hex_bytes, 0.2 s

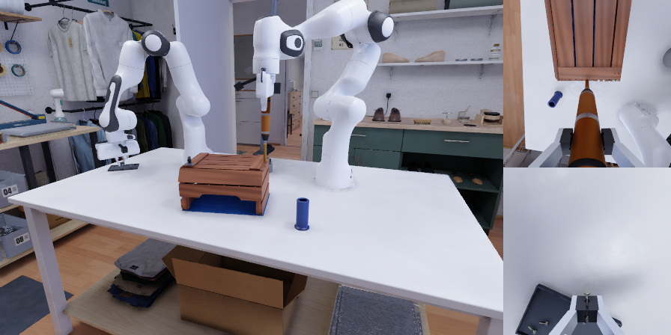R -671 419 1475, 15 97 -17, -76 1 -65, 2. L 45 101 1056, -2 100 -1, 17 1 99, 31. Camera 468, 0 29 96, 100 1 0

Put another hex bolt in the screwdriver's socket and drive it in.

A1D88F8328599EC701F547FF7FF81E8008007FFFFF
